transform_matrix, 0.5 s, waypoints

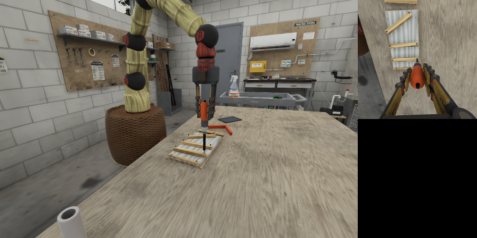R 540 -213 970, 0 -4 -100, 100 -8 0, 33. Base. Camera 712 -817 1141, -41 86 -29, 91 42 -3
matrix: 0.080 0.997 -0.001 0.540 0.996 -0.080 -0.037 -0.213 -0.037 0.002 -0.999 0.970; gripper: 0.033
base: 0.000 0.000 0.000

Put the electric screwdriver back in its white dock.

matrix: 0.081 0.997 0.003 0.541 0.996 -0.080 -0.037 -0.213 -0.036 0.006 -0.999 0.971; gripper: 0.000
